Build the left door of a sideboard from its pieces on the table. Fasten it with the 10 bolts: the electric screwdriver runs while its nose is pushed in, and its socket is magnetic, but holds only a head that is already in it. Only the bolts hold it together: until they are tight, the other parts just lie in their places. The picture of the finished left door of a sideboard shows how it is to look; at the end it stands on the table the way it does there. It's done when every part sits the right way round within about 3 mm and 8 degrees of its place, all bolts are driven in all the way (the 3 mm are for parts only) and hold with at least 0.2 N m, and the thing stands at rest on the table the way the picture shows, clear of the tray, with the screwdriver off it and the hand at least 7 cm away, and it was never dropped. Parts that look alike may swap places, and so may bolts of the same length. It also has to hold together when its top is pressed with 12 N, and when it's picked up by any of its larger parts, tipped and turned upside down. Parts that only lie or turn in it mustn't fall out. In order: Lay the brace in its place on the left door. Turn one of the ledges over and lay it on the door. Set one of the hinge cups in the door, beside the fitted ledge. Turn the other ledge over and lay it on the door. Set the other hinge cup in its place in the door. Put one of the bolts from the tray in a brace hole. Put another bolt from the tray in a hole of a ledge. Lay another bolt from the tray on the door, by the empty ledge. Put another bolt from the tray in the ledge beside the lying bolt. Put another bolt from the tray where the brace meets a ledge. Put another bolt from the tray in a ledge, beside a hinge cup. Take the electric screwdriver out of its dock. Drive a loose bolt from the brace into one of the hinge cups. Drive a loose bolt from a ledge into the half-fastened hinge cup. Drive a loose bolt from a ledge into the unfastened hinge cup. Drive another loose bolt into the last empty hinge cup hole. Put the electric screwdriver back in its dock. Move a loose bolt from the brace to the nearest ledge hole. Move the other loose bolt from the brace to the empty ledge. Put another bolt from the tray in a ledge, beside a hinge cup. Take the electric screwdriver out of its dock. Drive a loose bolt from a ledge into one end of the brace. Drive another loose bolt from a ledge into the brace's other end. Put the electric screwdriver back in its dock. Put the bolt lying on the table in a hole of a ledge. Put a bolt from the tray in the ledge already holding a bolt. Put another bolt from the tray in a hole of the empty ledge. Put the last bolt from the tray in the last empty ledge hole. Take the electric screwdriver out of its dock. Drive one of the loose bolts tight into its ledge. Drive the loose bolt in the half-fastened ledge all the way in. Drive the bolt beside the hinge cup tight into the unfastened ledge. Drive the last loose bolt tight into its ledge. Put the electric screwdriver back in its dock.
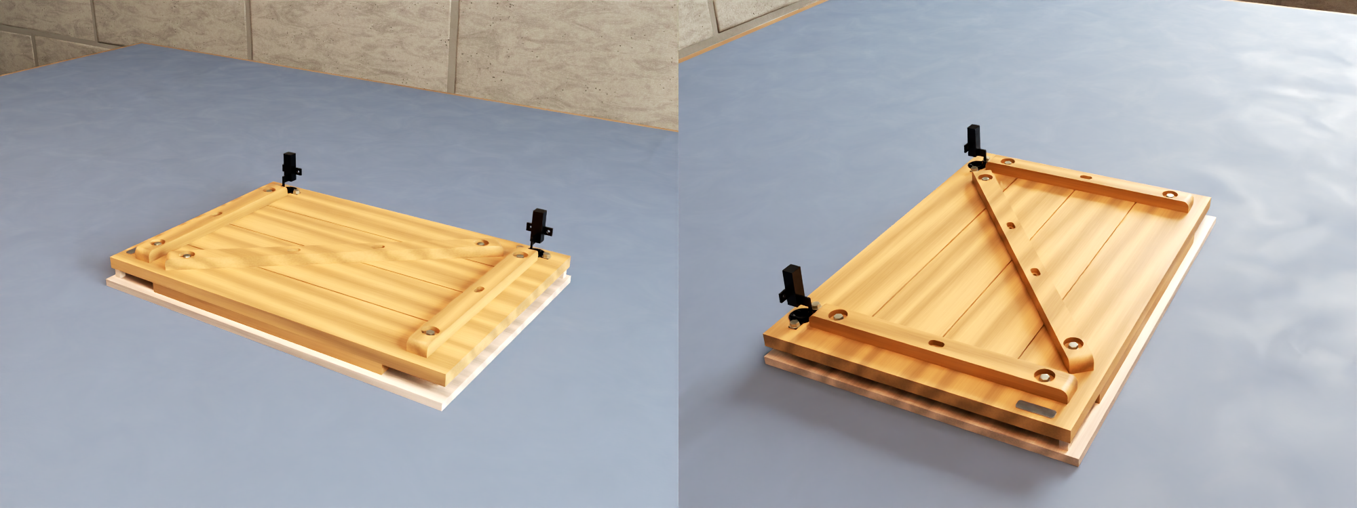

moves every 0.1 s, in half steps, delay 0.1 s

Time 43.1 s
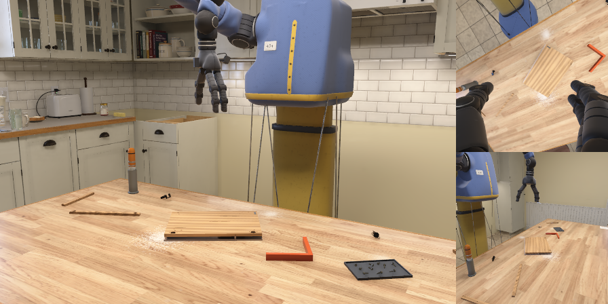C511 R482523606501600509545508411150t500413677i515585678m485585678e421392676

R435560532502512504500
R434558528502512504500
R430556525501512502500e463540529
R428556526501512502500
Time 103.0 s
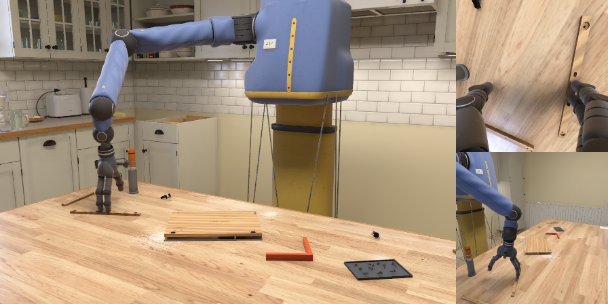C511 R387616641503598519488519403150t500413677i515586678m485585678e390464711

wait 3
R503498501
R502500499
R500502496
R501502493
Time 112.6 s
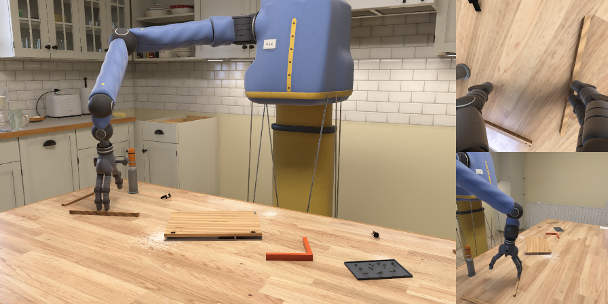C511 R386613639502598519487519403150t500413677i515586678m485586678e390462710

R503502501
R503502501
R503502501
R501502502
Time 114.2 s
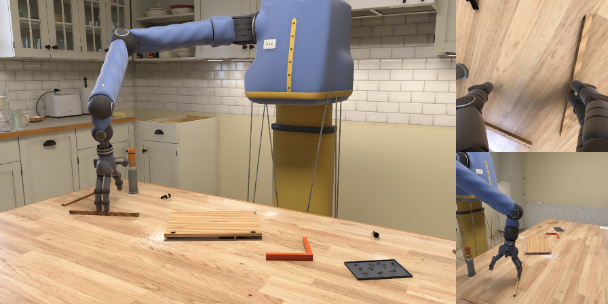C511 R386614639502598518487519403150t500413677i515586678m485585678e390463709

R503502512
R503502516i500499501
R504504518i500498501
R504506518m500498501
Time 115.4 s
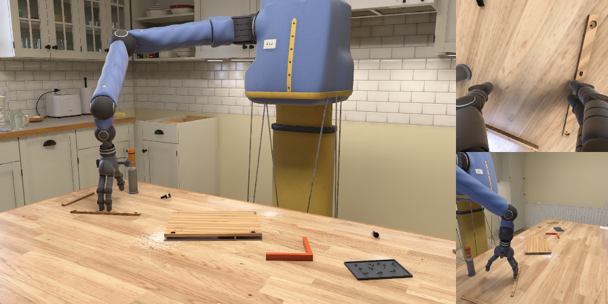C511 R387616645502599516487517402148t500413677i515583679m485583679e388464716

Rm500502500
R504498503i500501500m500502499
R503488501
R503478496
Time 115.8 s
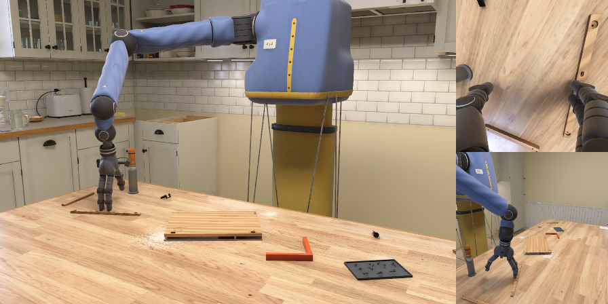C511 R387616645502598517487517402150t500413677i515585678m485585678e388464716

R503478488504500498500
R503486483
R503492488
hold
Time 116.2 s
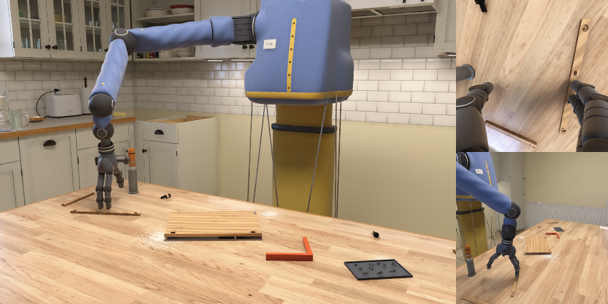C511 R387613642503598519488519403150t500413677i515585679m485586678e389463713

hold
hold
hold
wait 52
R503488501
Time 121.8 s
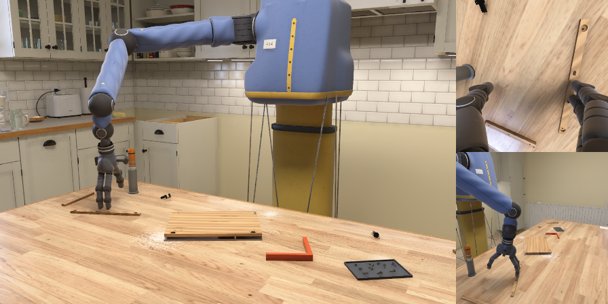C511 R387613642503598519488519403150t500413677i515585679m485586678e389463713

R503478501
R503474501
R503474501e500488496
R503482501
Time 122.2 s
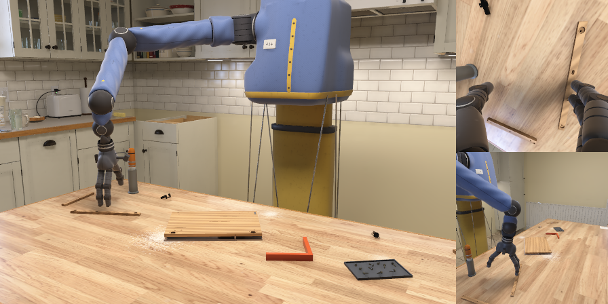C511 R387610642503598519488519403150t500413677i515585679m485586678e389461714

hold
hold
hold
hold
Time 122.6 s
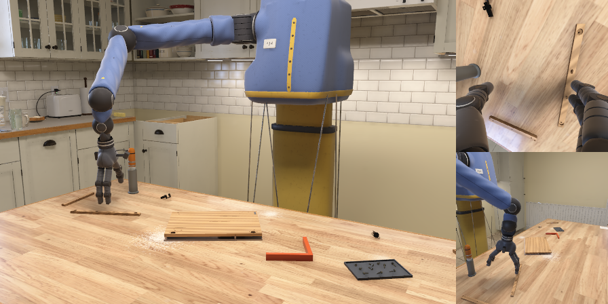C511 R387608642503598519488519403150t500413677i515585679m485586678e388459714

hold
hold
hold
Rt500499500i500502499m500501500
Rt500497500i500503499m500503500
Rt500496500i500505500m500504500
Rt500496500i500504500
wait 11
R503490501t500508500i500492500m500492500
R504476498t500512500i500488500m500487500
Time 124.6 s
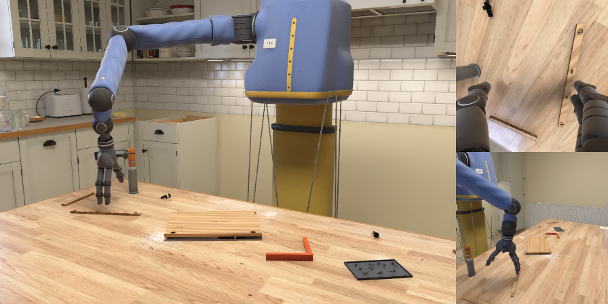C511 R387608642503598519488519403152t500408677i515591678m485590678e388459714

R502472490498500501500t500511500i500488500m500488500
R500482473494500501500t500509500i500489500m500489500
R499498456489500501500t500507500i500489500m500488500
R497516444484500503500t500506500i500489500m500488500
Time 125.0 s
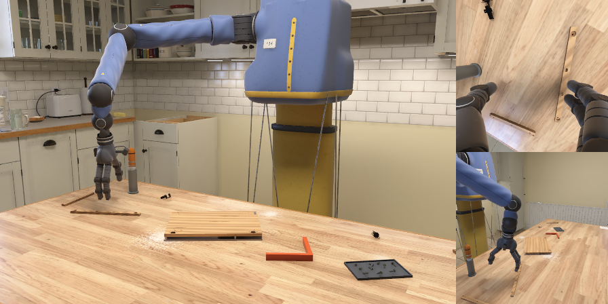C511 R387604639503599517487517402132t500421677i515576678m485576678e388457714

R497526444479500503500t500506500i500489500m500488500
R496528455479500503500t500507500i500489500m500488500e501522502
R497522466484500503500t500508500i500489500m500488500
R499514471t500508500i500489500m500488500
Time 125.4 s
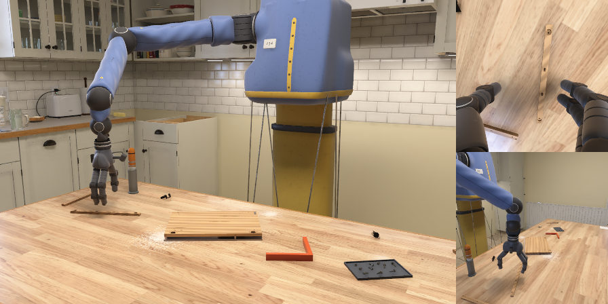C511 R385610627501600504487505401110t500429677i515563678m485561678e389461713

R500514482t500509500i500488500m500488498
R502518490t500509499i500488496m500488492
R503518496t500509499i500488491m500488487
Rt500510500i500488485m500488485
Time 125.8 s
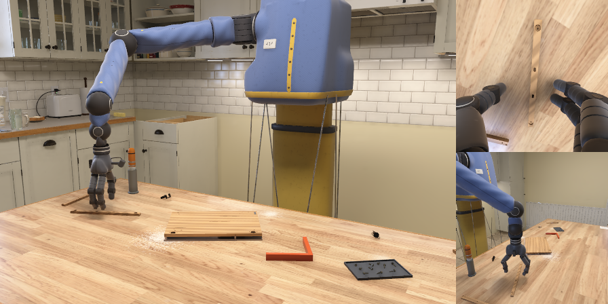C511 R385614623500600501487501401084t500440677i515548677m485545675e390464711

Rt500510500i500488486m500489490
Rt500512493i500489491m500489495
Rt500512487i500490496m500491498
Rt500512483
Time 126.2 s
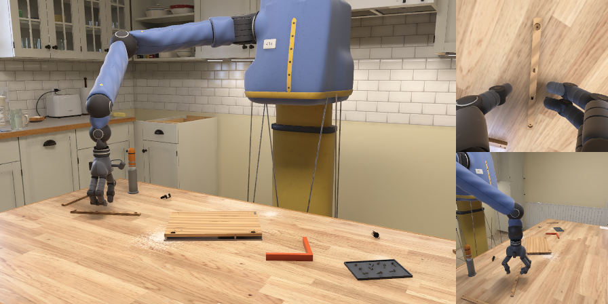C511 R385615623500600501487501401056t500453675i515532661m485531661e390465710

Rt500511488i500495499
Rt500509494
Rt500507499
Rt500506500
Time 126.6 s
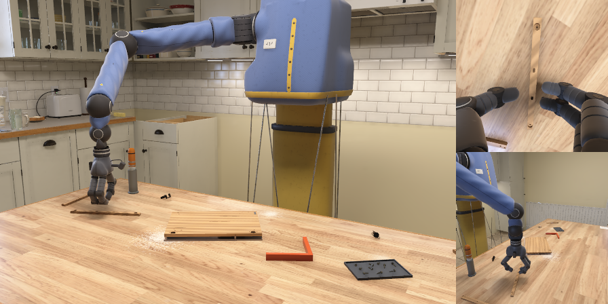C511 R385615623500600501487501401035t500468658i515525660m485525660e390465710

Rt500494503m500499500
Rt500503500
hold
hold
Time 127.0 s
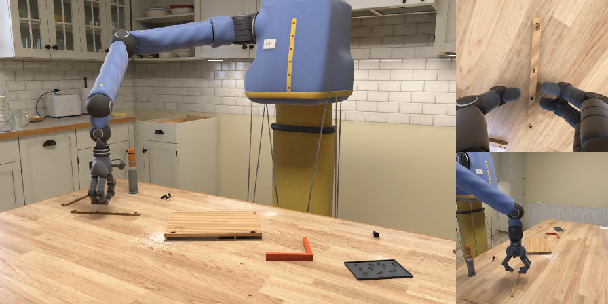C511 R385615623500600501487501401033t500469660i515525660m485524660e390465710

Rm500501500
hold
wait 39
R503502501
R503516496
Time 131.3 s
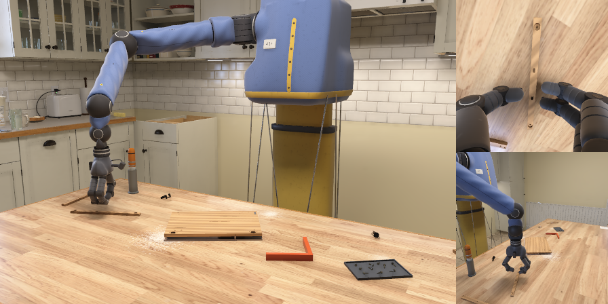C511 R385615623500600501487501401028t500474659i515525660m485525660e390465710

R503528496498500501500
R504530498
R502528499
R502522499
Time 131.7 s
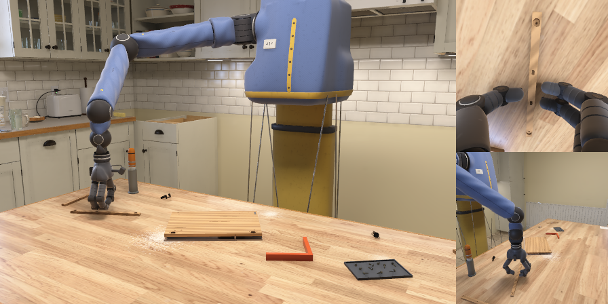C511 R385620622500600500487500401028t500474659i515525660m485525660e392469709

R503518501
hold
hold
hold
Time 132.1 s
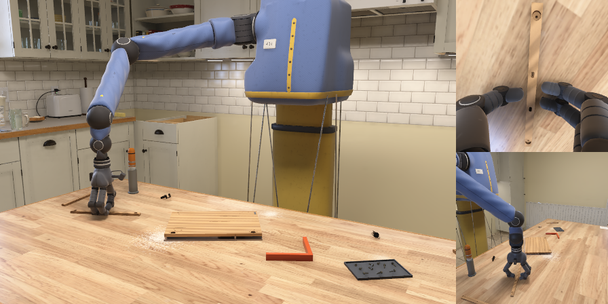C511 R384625622500600500487500401028t500474659i515525660m485525660e393472708

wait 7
Rt500504500i500495500m500495500
hold
Rt500504500i500495500m500495500
Rt500503500i500495500m500495500
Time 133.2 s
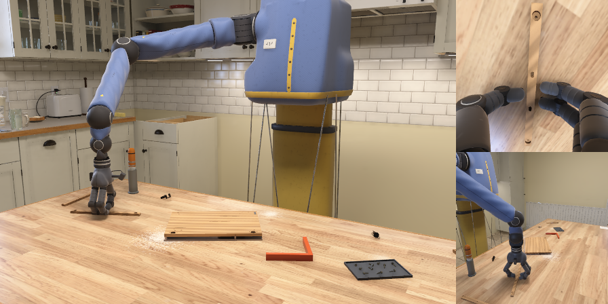C511 R384625622500600500487500401022t500477659i515522660m485522660e392472708

Rt500503500i500495500m500495500
Rt500503500i500495500m500495500
Rt500504500i500495500m500495500
Rt500504500i500495500m500495500
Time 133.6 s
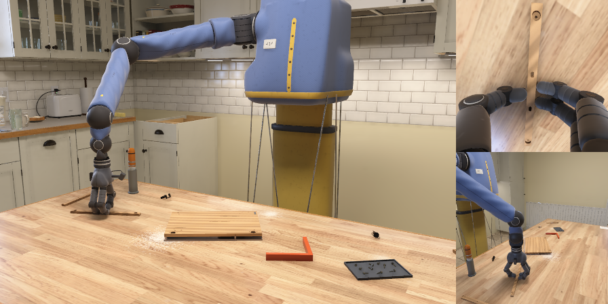C511 R384625622500600500487500401014t500480659i515517660m485517660e392472708

Rt500504500i500495500m500495500
Rt500500499i500500499m500499499
Rt500502497i500499498m500499498
Rm500499498
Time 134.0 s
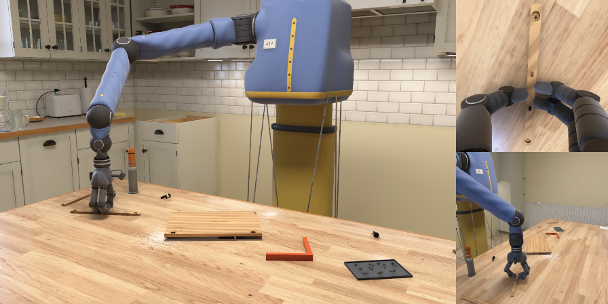C511 R384625622500600500487500401008t500482660i515513661m485513661e392472708

Rt500504498i500497499m500497499
hold
Rm500496499
Rt500505498i500496499
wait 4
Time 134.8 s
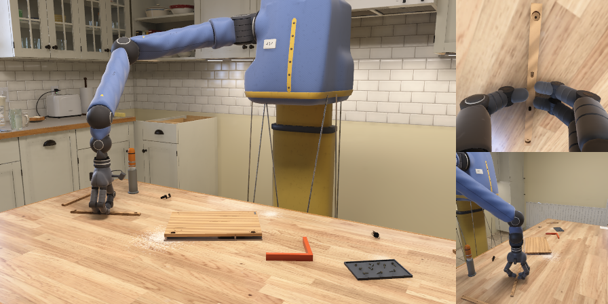C511 R384625622500600500487500401008t500483659i515513660m485513660e392472708

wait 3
R503494501
R503480501e500490496
R506466499
R517460494
R533466490500496500500
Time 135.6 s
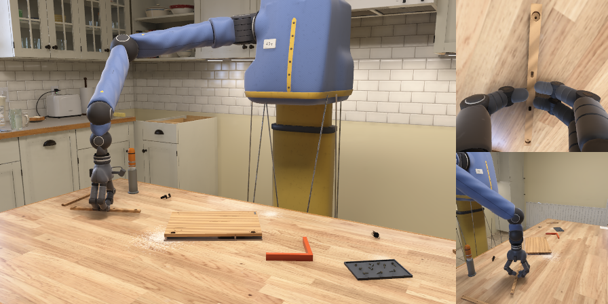C511 R385621622500600500487500401008t500483659i515513660m485513660e392469709

R549472483500490500500
R564482476502482499500e511492468
R578486473502478499500
R588488470500478500500i500496498
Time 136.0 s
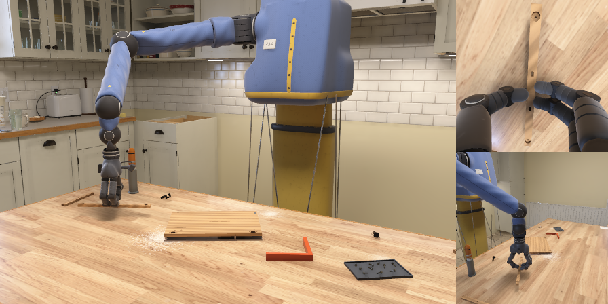C511 R394616618500600500495500400008t500483659i515513660m485513660e392466706

R591488473500480500500e518498460
R597488475502480499500t500504498
R595488471502480499500
R594490470500478500500e525502450
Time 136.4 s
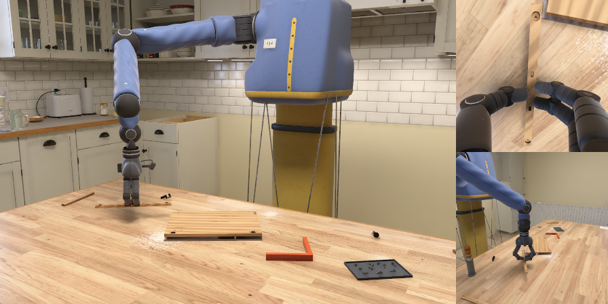C511 R414614611500600500511500401008t500483659i515513660m485513660e395464698

R593486472500478500500
R592484475500480500500
R591486473499480498500e529500450
R591488471501480497500
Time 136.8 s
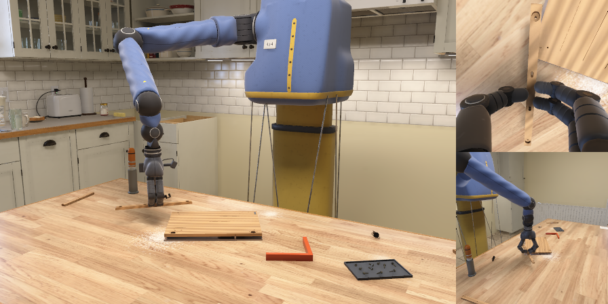C511 R437612604500600500529500404008t500482659i515513660m485513660e401464688

R594490470502480499500
R597492470500480500500e542504440
R598490468500478500500
R593488468500478500500
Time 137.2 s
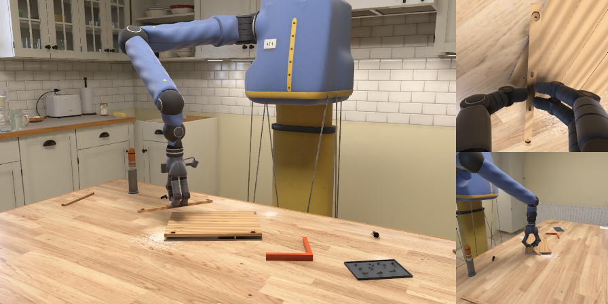C511 R457610597500600500544500410008t500482659i515513660m485513660e409464675

R594488470500480500500
R591488471500480500500e549500445
R581494474500480500500
R568498476500480500500
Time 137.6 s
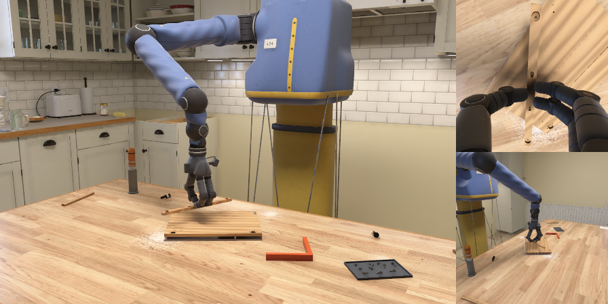C511 R477608590500600501558500418008t500482659i515513660m485513660e419464663

R550500484500486500500
R535500490498492501500
R527508491e520508481
R522514494
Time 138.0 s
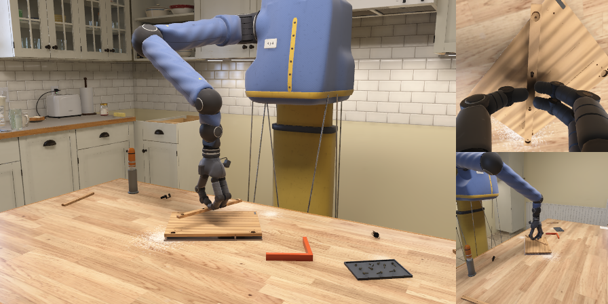C511 R487609587500600500565500424008t500482659i515513660m485513660e426465656

R512520497
R506520499
R504512503
hold
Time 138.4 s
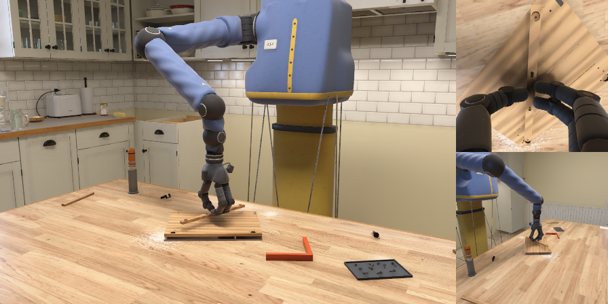C511 R489614586500600500565500424008t500482659i515513660m485513660e429468653

hold
R503498501
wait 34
Rm500497499
hold
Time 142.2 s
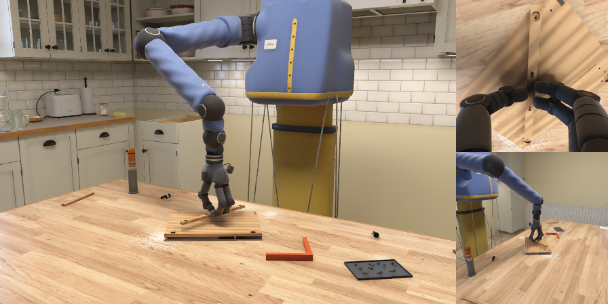C511 R489614586500600500565500424008t500482659i515513660m485513660e429468653

Ri500496497
hold
hold
hold
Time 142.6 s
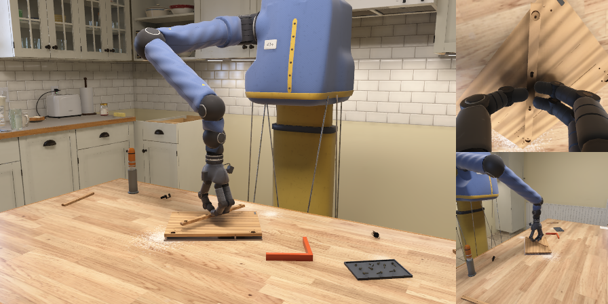C511 R489614586500600500565500424008t500482659i515513660m485513660e429468653

hold
hold
Ri500496498
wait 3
R503500501
R502506499
R501512497
R501514497
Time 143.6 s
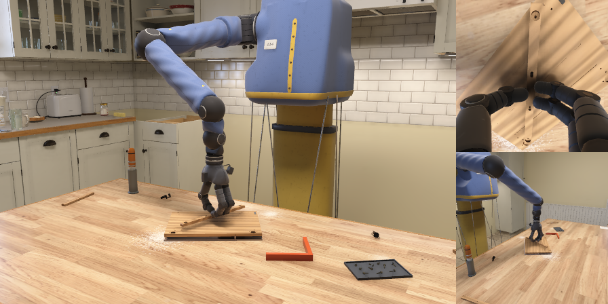C511 R489615586500600500565500424008t500482659i515513660m485513660e429469653

R501514497501500502500
hold
R503500501500500500500
hold
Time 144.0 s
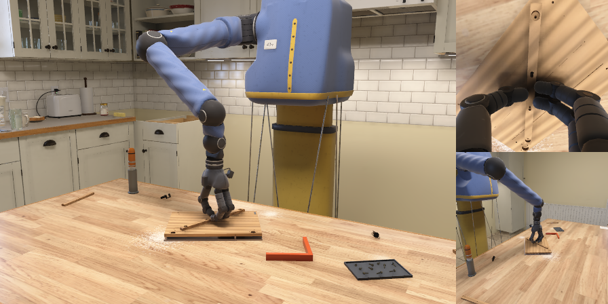C511 R489618585499600501565501424008t500482659i515513660m485513660e431471653

hold
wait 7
R502498504
hold
R501498502
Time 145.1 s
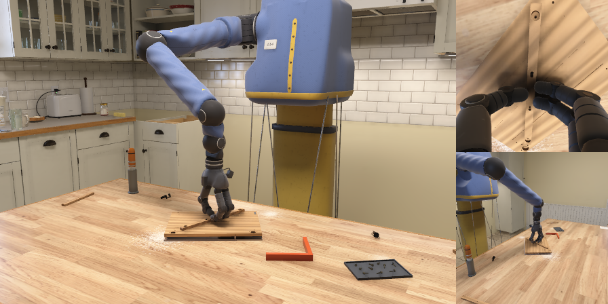C511 R489618586500600501565501424008t500482659i515513660m485513660e430471653

hold
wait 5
Rm500497498
hold
hold
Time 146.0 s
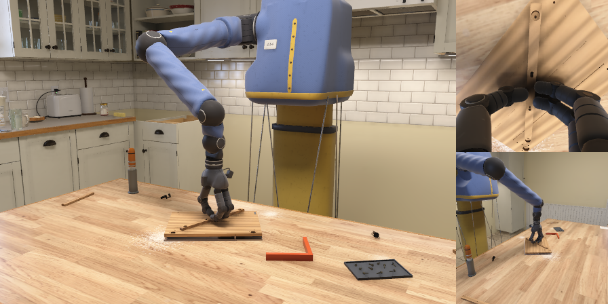C511 R488618586500600501565501424008t500482659i515513660m485513660e430471653

hold
R504498500
hold
Rt500505497
hold
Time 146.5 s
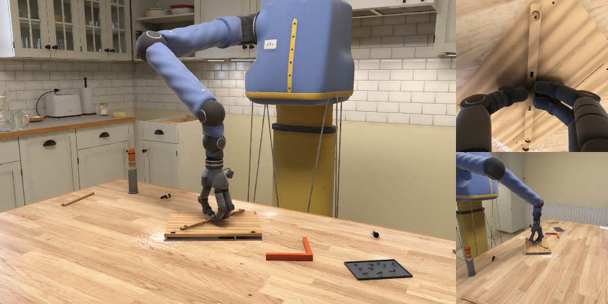C511 R489618586500600501565501424008t500482659i515513660m485513660e430471653

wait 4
R503498501
R503500501
hold
R504500503
R504502503
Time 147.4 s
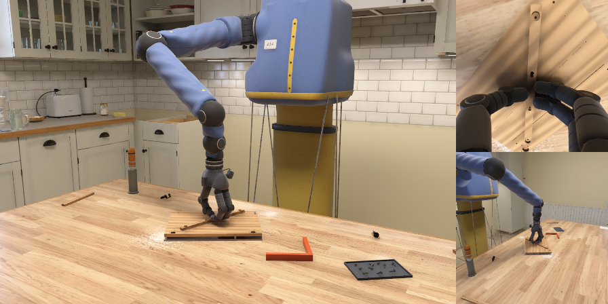C511 R489619586500600501565501424008t500482659i515513660m485513660e430472653

R503498501
R503496501
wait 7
R503498501t500503498i500498499m500498499
Rt500501500i500499500m500499500
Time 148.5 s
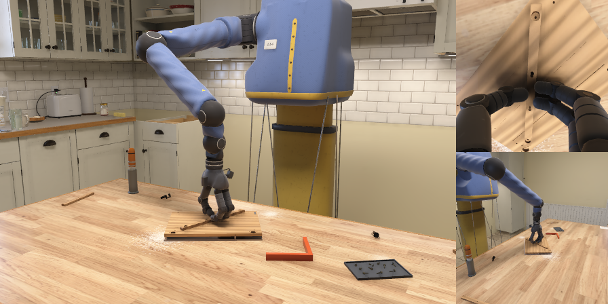C511 R489618586500600501565501424008t500482659i515513660m485513660e430472653

Rt500499500i500501500m500501500
Rt500497500i500503500m500503500
Rt500495500i500505500m500505500
Rt500492500i500510500m500510500
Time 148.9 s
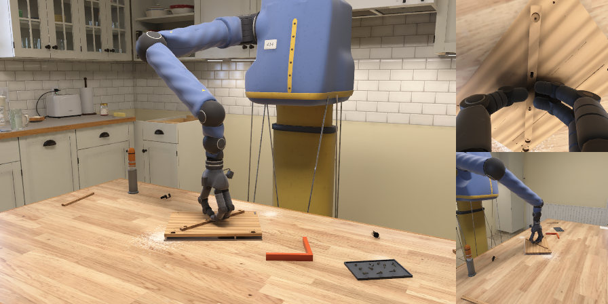C511 R489619586500600501565501424010t500481659i515514660m485514660e430472653

Rt500494500
hold
Rt500499500
hold
